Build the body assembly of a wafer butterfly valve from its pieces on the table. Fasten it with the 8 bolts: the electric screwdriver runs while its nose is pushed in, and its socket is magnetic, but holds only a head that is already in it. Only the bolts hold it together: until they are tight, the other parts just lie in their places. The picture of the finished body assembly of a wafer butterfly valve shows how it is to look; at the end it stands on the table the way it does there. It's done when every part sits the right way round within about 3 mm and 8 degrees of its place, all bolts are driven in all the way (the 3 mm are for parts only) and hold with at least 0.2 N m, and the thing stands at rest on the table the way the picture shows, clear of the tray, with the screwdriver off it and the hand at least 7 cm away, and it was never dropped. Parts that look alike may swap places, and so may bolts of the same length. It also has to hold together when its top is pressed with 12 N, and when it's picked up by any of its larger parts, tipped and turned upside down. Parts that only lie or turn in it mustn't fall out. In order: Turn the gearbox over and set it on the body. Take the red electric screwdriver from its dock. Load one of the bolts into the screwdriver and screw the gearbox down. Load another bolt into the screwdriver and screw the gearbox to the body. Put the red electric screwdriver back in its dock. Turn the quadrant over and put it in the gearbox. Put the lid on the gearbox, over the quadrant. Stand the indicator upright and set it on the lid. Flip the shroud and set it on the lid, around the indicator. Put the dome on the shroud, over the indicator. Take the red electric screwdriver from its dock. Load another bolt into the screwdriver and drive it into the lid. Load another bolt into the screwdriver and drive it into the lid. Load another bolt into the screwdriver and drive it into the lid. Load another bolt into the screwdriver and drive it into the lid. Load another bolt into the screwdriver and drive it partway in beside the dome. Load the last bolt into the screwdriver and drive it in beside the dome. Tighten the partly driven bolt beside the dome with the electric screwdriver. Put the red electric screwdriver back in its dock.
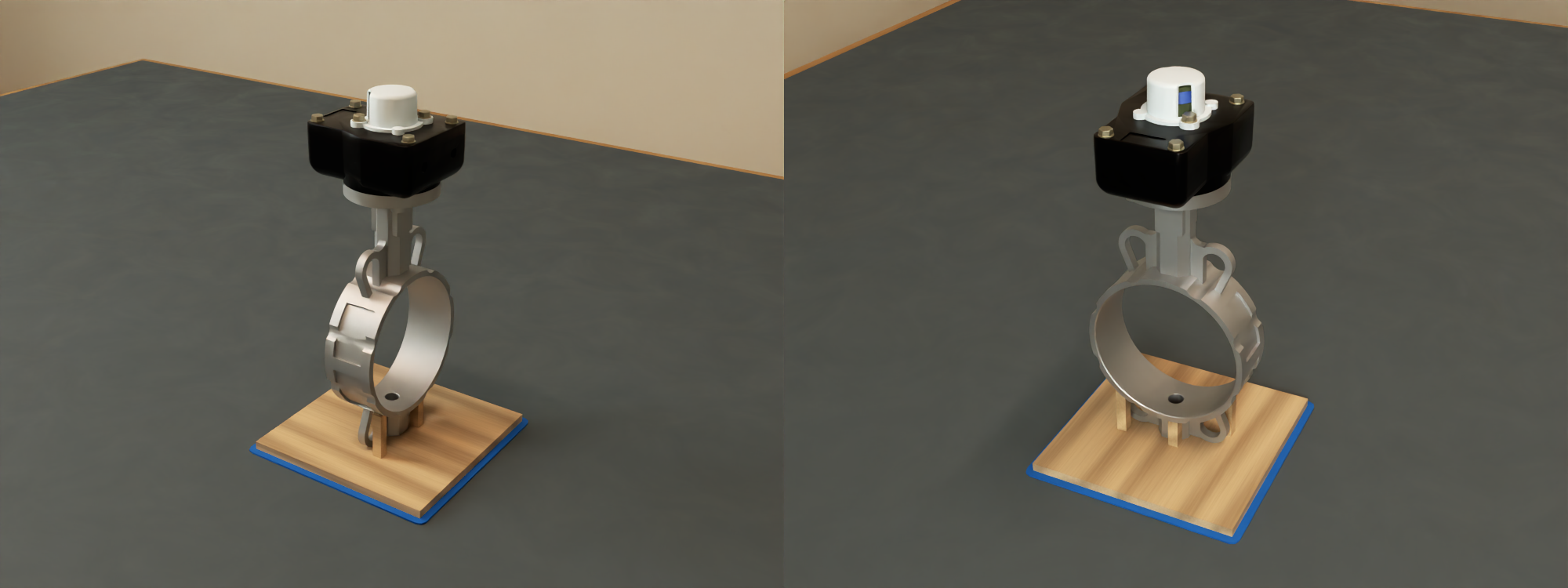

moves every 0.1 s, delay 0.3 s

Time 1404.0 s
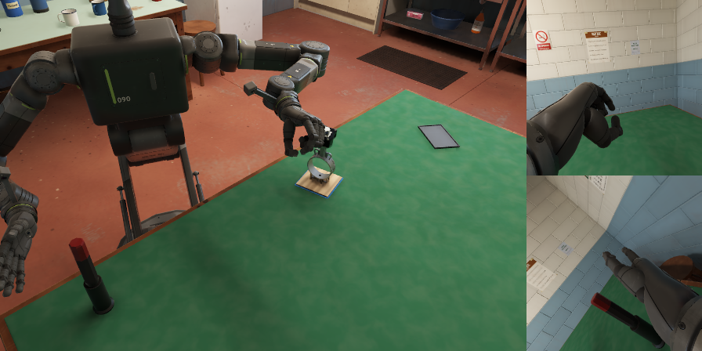C539 R393651381596497471470493405048t569588586i534646593m506657598r477648594l451621585e300669471 L521626422496560420439562549004t518466606i518439608m506456574r490460566l479461560e540623546

L493490494
hold
hold
hold
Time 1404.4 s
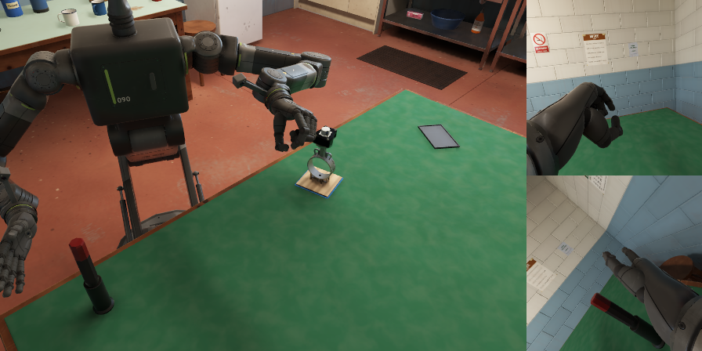C539 R393652380596497471470493405048t569588586i534646593m506657598r477648594l451621585e300669471 L516619418497560420439562549004t518466606i518439608m506456574r490460566l479461560e540627536

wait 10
L499494500
L499486500
L493481495
L485481487
